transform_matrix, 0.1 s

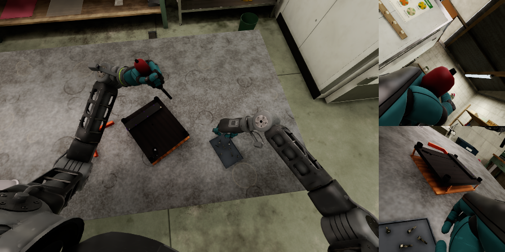R 480 -29 37, -4 5 -100, -14 99 5, 5, tips 18 32 107, 18 62 108, 7 43 74, -10 40 66. L 418 207 367, -52 -84 17, -84 46 -31, 0, tips 35 -61 104, 20 -36 71, 5 -35 70, -9 -32 64. Base. Camera 211 22 738, 33 14 -93, 40 -92 0
right matrix: -0.989 -0.138 -0.043 0.480 -0.140 0.989 0.046 -0.029 0.036 0.052 -0.998 0.037; gripper: 0.005; thumb: 0.018 0.032 0.107; index: 0.018 0.062 0.108; middle: 0.007 0.043 0.074; ring: -0.010 0.040 0.066
left matrix: -0.182 -0.836 -0.518 0.418 0.297 0.456 -0.839 0.207 0.937 -0.307 0.165 0.367; gripper: 0.000; thumb: 0.035 -0.061 0.104; index: 0.020 -0.036 0.071; middle: 0.005 -0.035 0.070; ring: -0.009 -0.032 0.064
base: 0.000 0.000 0.000

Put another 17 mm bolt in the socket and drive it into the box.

right matrix: -0.990 -0.138 -0.042 0.480 -0.139 0.989 0.046 -0.029 0.035 0.051 -0.998 0.037; thumb: 0.017 0.032 0.107; ring: -0.010 0.041 0.065
left matrix: -0.186 -0.834 -0.519 0.418 0.293 0.457 -0.840 0.207 0.938 -0.308 0.159 0.367; thumb: 0.035 -0.064 0.103; index: 0.022 -0.046 0.056; middle: 0.006 -0.043 0.058; ring: -0.010 -0.041 0.055
